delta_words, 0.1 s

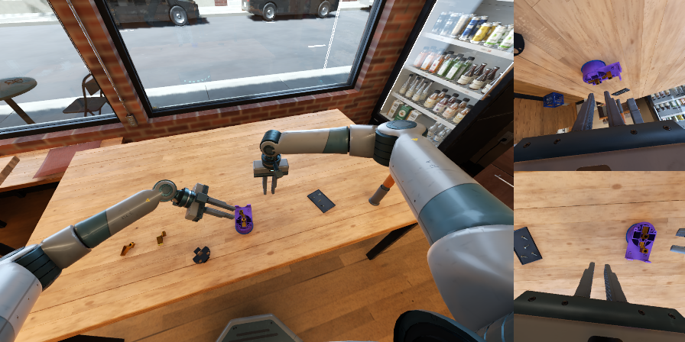R 52 653 501, 0 100 0, -100 1 -10, 23. L -100 660 398, 81 59 4, 3 -11 99, 24. Base. Camera 772, 0 73 69, 100 0 0

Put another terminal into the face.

R right 0 L left 62 down 18 near 1 tipaway 7 cw 13 tipleft 12 B500500500
